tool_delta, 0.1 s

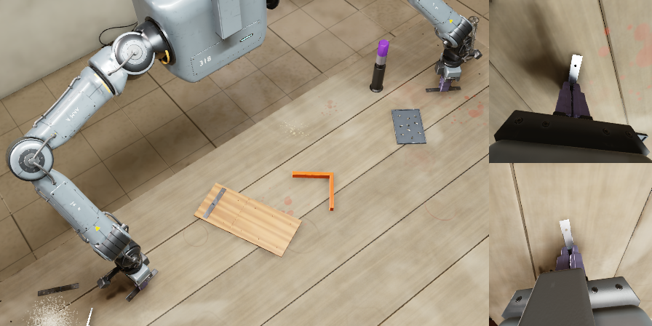R -409 1543 684, 0 100 0, 76 0 -64, 7. L 597 1542 1391, 0 100 0, 2 0 -100, 7. Base. Camera 1563, -6 81 58, 100 7 0

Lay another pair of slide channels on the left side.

R502501481500500500493 L498501480500500500493 B500500500
